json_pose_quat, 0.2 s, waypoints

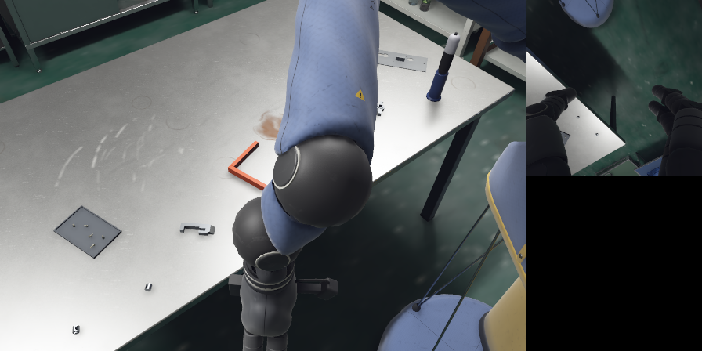R 672 237 327, -1 0 -100, 13 99 0, 127, tips 0 -76 176, 15 73 178, -15 73 178. Base. Camera 684 510 997, -1 -65 -76, -100 2 0
{"arm": {"position": [0.672, 0.237, 0.327], "rotation": [0.003, -0.063, -0.998, 0.001], "gripper": 0.127, "thumb": [0.000, -0.076, 0.176], "index": [0.015, 0.073, 0.178], "middle": [-0.015, 0.073, 0.178]}, "base": [0.000, 0.000, 0.000]}

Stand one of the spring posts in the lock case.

{"arm": {"position": [0.700, 0.212, 0.295], "rotation": [0.000, -0.120, -0.993, 0.001], "gripper": 0.111, "thumb": [0.000, -0.070, 0.177], "index": [0.015, 0.061, 0.178], "middle": [-0.015, 0.061, 0.178]}, "base": [0.000, 0.000, 0.001]}
